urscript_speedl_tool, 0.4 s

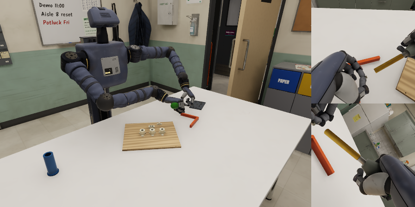R 155 523 1004, 36 83 -43, 90 -43 -8, 0, tips 36 62 104, 19 34 73, 6 33 73, -9 28 69, -21 28 68. L 194 536 1157, -41 80 -45, -83 -12 54, 0, tips 18 -40 106, 19 -53 108, 7 -44 67, -10 -42 60, -21 -41 54. Camera 624, 0 41 91, 100 0 0

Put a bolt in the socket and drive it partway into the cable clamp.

speedl(in_tool([-0.026, -0.003, -0.046, -0.05, -0.13, 0.15]), a=5) # right
rq_move(255) # right
set_thumb([0.000, 0.000, 0.000]) # right
set_index([0.000, 0.000, 0.000]) # right
set_middle([0.000, 0.000, 0.000]) # right
set_ring([0.000, 0.000, 0.000]) # right
set_little([0.000, 0.000, 0.000]) # right
speedl(in_tool([0.001, 0.000, -0.001, 0.00, 0.00, 0.00]), a=5) # left
rq_move(255) # left
set_thumb([0.000, 0.000, 0.000]) # left
set_index([0.000, 0.000, 0.000]) # left
set_middle([0.000, 0.000, 0.000]) # left
set_ring([0.000, 0.000, 0.000]) # left
set_little([0.000, 0.000, 0.000]) # left
